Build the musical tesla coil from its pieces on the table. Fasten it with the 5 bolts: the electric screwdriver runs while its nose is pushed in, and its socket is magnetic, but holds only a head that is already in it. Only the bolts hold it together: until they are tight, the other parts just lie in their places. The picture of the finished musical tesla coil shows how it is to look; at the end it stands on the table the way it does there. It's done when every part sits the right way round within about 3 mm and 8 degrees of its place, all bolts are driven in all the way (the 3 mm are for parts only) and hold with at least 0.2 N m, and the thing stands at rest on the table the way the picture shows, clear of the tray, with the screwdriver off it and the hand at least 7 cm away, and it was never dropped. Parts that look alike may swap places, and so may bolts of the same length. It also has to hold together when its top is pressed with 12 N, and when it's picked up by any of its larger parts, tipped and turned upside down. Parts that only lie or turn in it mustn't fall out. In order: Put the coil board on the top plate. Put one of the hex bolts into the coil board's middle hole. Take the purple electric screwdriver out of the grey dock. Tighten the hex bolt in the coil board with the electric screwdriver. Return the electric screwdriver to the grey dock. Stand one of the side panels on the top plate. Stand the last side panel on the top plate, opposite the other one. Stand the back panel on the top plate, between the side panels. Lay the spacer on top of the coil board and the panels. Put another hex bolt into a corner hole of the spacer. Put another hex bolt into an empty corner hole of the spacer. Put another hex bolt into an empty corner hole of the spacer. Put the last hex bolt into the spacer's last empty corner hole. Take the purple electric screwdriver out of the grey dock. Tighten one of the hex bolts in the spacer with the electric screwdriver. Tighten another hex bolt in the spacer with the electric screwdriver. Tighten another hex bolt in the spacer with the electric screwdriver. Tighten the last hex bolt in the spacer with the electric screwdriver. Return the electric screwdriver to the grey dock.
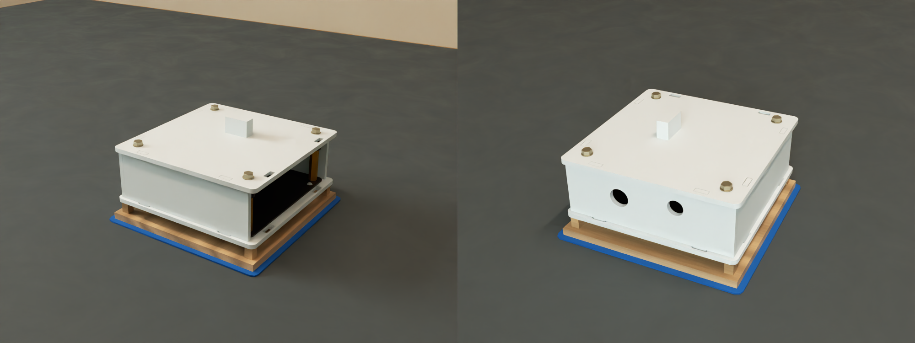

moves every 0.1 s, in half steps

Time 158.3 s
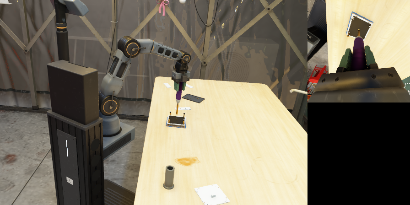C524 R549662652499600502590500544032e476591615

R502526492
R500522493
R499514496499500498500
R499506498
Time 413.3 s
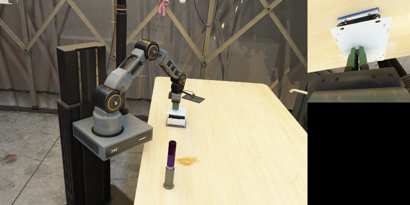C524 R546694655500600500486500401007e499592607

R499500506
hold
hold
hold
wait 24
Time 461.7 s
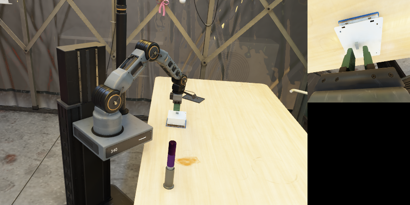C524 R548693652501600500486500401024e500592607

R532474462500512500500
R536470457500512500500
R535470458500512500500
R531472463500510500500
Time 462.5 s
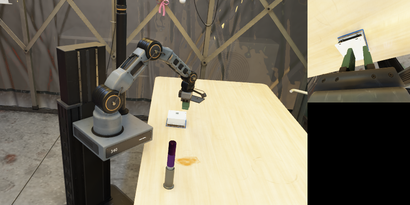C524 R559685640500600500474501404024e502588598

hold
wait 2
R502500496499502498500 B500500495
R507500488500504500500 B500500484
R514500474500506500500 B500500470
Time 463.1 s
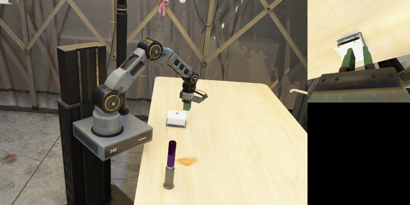C524 R562685635501600500469500405024e503588597

R520500461500510500500 B500500458
R519500456500510500500 B500500449
R516500459500510500500 B500500441
R512500463500508500500 B500500433
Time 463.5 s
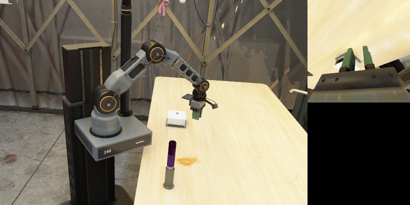C524 R573685606501600500447500415024e507587584

R509498466500506500500 B500500428
R506498472500506500500 B500500425
R501500480 B500500423
R500500488500502500500 B500500424
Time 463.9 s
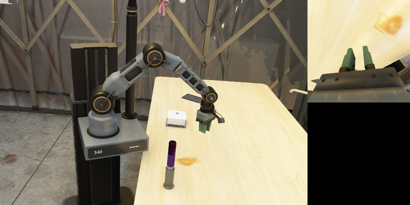C524 R576685570500600500427500432024e507587567

R499500496 B500500426
R501500504 B500500431
R502500513500498500500 B500500437
R503500522500496500500 B500500446
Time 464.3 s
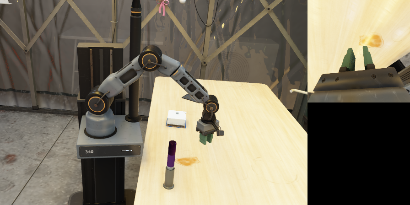C524 R573685545501600500415500447024e504587554

R505500530500494500500 B500500456
R507500536500492500500 B500500467
R510500541500490500500 B500500479
R511500546500490500500
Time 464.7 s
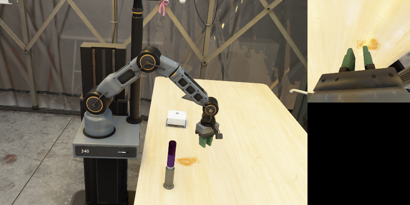C524 R572685542501600500414500449024e503588551

R511500546500490500500 B497500499
R508498538500492500500 B491500501
R504498524500494500500 B483500500
R502500513 B475500500
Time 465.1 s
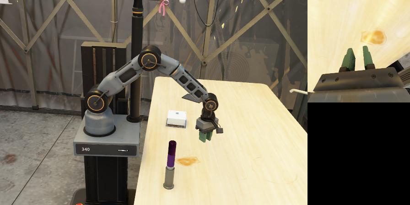C524 R574685554500600500417500445024e503588559

R501500504 B469500500
B463500500
B456500500
B450500500
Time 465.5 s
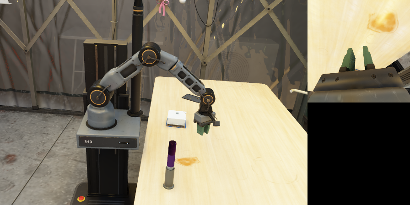C524 R573685572500600500417500445024e503588575

B445500499
B441500499
R499500498 B437500499
B434500499
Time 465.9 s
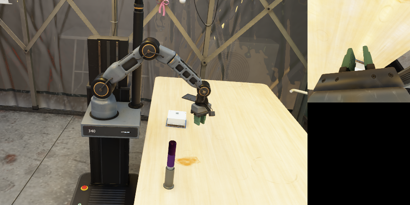C524 R573685598500600500416500445024e502588600

B431500499
B429500499
B428500499
B429500499
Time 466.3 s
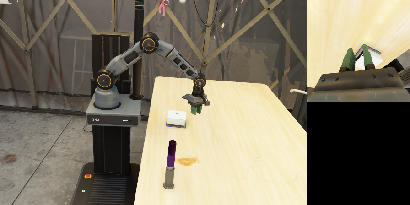C524 R572685629500600500416500445024e502588631

B430500499
B431500499
B432500499
B435500499
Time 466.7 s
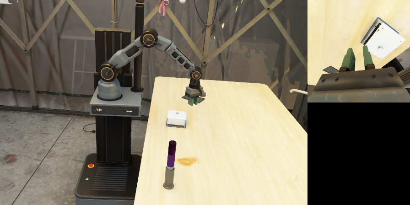C524 R572685658500600500416500445024e501588661

B440500499
B445500499
B449500499
R501500502 B454500500
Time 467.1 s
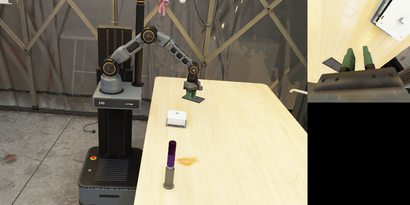C524 R571685682500600500416500446024e501588686

B460500500
B467500500
B474500499
B481500500
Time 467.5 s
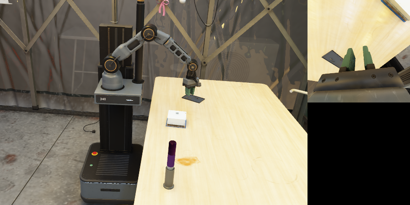C524 R571685696500600500416500446024e501588701

B488500500
hold
R499500503 B499500505
R502500511500498500500 B500500514
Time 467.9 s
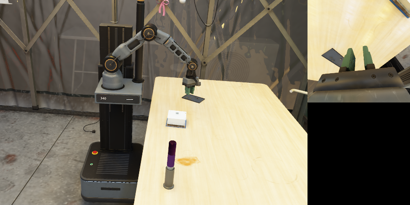C524 R571685699500600500416500445024e501588704

R505498526500494500500 B500500526
R505498537500492500500 B501500536
R505500540499492498500 B501500544
R502500537499492498500 B500500552
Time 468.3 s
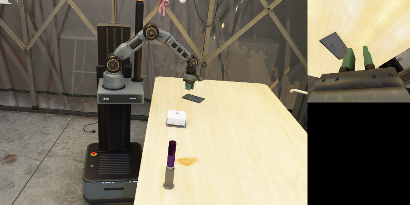C524 R574685721501600500427501432024e503589713

R501500535500492500500 B500500559
R499500532500492500500 B500500566
R497500528500494500500 B500500570
R495500525500494500500 B500500575
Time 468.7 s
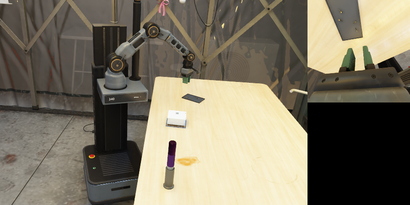C524 R570685755501600500447500415024e503589728

R494500520500494500500 B500500579
R495500515 B500500580
R496500512500498500500 B500500581
B500500580
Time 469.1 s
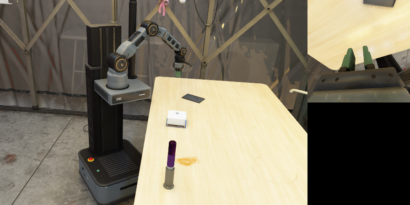C524 R558685788501600500471500404024e500589744

B500500578
R501498494 B500500574
R505498490500502500500 B500500570
R508500487500504500500 B500500564
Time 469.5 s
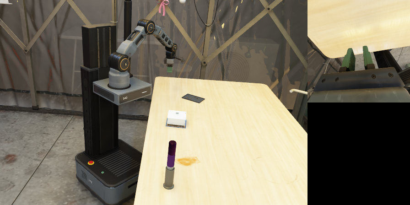C524 R542685810501600500492500400024e494589756

R513500484500504500500 B500500557
R517500482500506500500 B500500550
R519500478500506500500 B500500541
R522500476500506500500 B500500532
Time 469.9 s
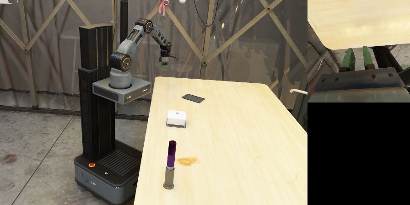C524 R533685820501600500502500400024e490589762

R526500474500508500500 B500500522
R529500471500510500500 B500500512
R529498471500510500500
R527498475500508500500
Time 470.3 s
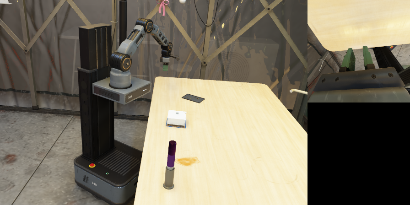C524 R536685817501600500499500400024e491588762

R518500483
R510500489500502500500
hold
hold
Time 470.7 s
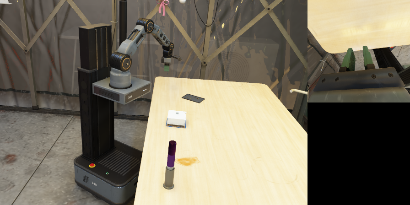C524 R538685815501600500497500400024e492588761

hold
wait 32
R506502494500500500504
R518508476
R535516458500498500500
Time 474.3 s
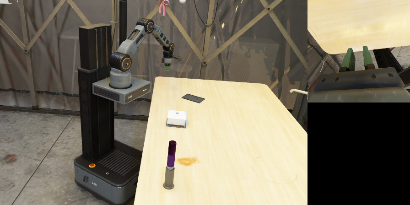C524 R539685813501600500497500400024e493588760

R545520444
R549522437500496500500
R550526431
R554528429500498500500
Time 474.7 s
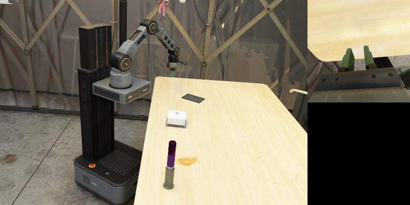C524 R550690799501600500499500400028e499589755

R554528429500496500500
R555528431500496500500
R554528429500496500500
R554528429500498500505
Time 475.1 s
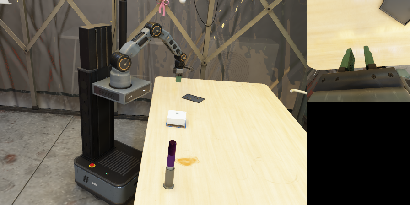C524 R562697784500600501502501400028e507592749

R555526428500498500500
R555526428500496500500
R557524429
R557524429499498498503
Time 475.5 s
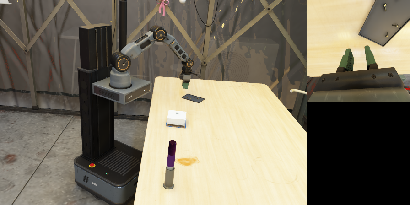C524 R574703768500600501504501400033e515598742

R557524429499496498500
R553524432500496500500
R547522440
R538520449500498500500
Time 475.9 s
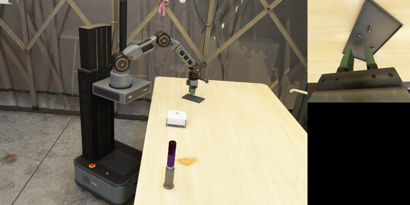C524 R586708753500600501507501400031e522605735

R529516460
R520510472
R510504486499500498504
hold
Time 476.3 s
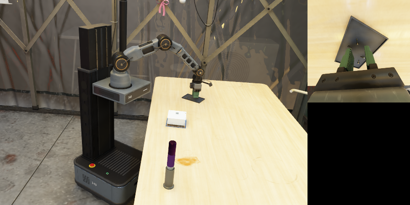C524 R590710747500600501508501400031e525609732

hold
R500498500500500500497
hold
R500500500
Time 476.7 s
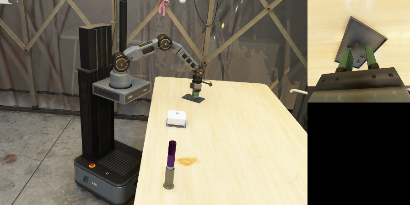C524 R590710747500600501508501400034e525609732

hold
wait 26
R500502500500500500491
R501504502
R501508502500500500480
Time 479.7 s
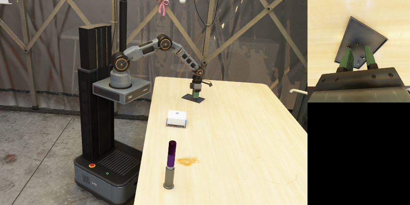C524 R591711747500600501508501400029e525609732

R501510502
R500510500
R500508500
R500508500
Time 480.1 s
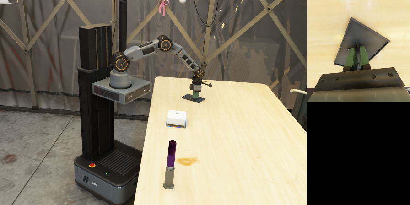C524 R591713747500600501508501400012e526611732

R500508500
R500506500
R502506499
R502506499
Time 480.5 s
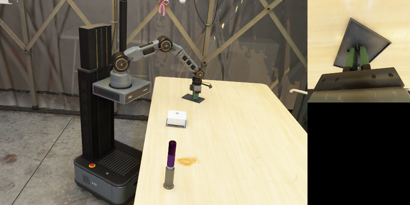C524 R591714747500600501508501400012e526612732

R499508498
R499506498
R500500500
hold
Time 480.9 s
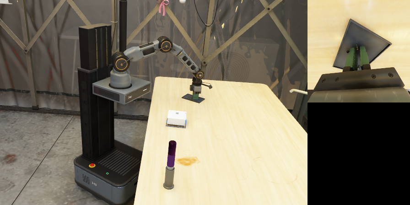C524 R591715747500600501508501400012e526612732

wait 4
R499500498500500500488
hold
hold
hold
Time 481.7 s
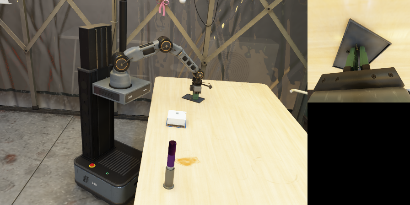C524 R591715747500600501508501400007e526612732

hold
hold
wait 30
R498492497
R493478490496498501500
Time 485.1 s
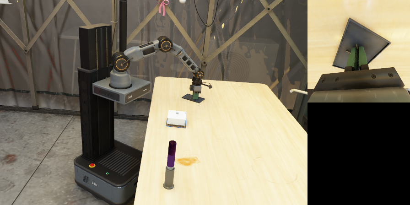C524 R590714746500600500508500400006e526612732

R489464476490494499500
R484458460484488498500
R477454443477484498500
R469452427471480500500
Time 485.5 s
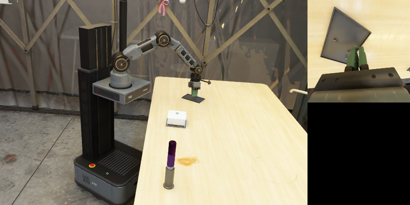C524 R586704736502599487517487402006e522603730

R464450416465478501500
R462450410462478504500
R464454409461478509500
R466460408459480517500
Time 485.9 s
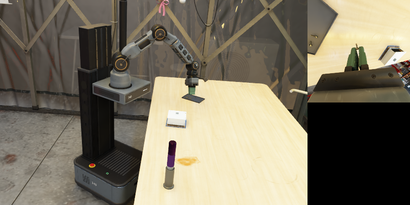C524 R578694717502592461535463414006e516592727

R467470407457484526500
R470482410456488536500
R472490413455490544500
R471494416454492550500
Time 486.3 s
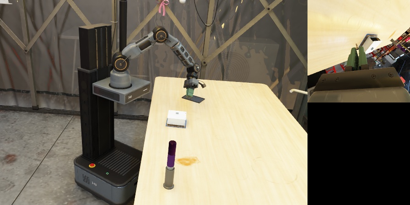C524 R571691698484573434555451432006e518595724

R473498415457492552500
R475498411461492554500
R476498406469490559500
R475496404478488562500
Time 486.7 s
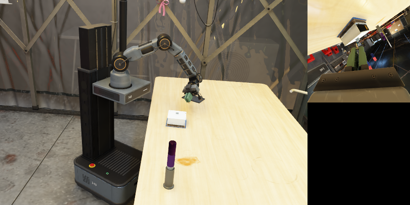C524 R566690678465543417578464449006e525606719

R476494408485490560500
R480492418488492555500
R484492432495494547500
R488494448497496535500
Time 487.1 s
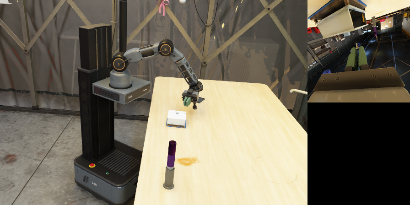C524 R562688662457523413589494455006e528612711

R492498467498498523500
R497500485
hold
hold
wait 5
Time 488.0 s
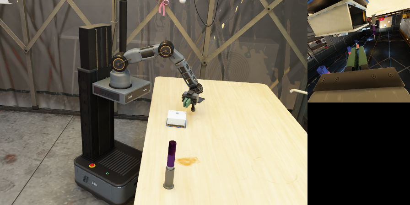C524 R561688659456519412589500455006e528614708

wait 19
R500502500
R498510501500498500500
R498516501
R498516501
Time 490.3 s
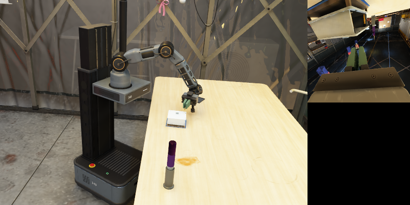C524 R561691659457519412590500456006e529615708

R498514501498500501500
R498510501
R500508500
hold
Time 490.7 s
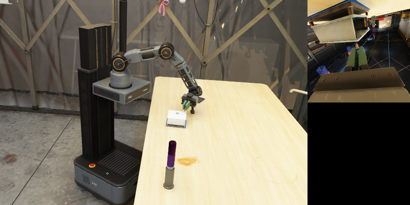C524 R560693659457518412590500456006e529617709

hold
hold
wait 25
R500504500
R498506501
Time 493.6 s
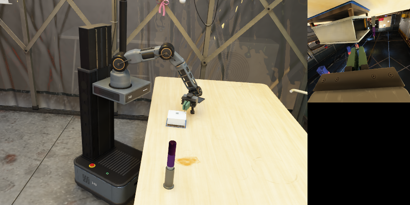C524 R560693659457518412590500456006e530618709

R498508501
R498506501
R500506500
R500506500
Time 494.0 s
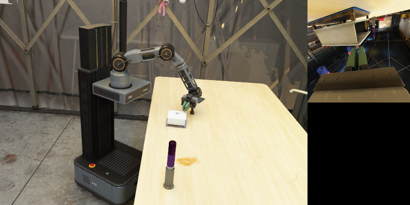C524 R560695659457518412590500456006e530619709

R500506500
R500504500
R500506500
R500510500
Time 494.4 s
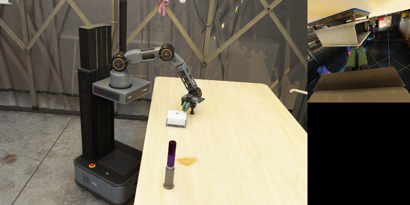C524 R560695659457518412590500456006e530619709

hold
R500500500
hold
hold
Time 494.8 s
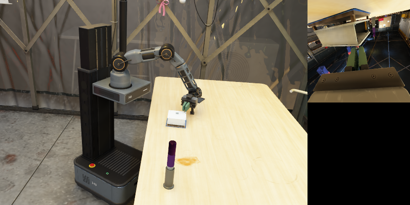C524 R560695659457518412590500456006e530619709

hold
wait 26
R502502499
hold
R500502500
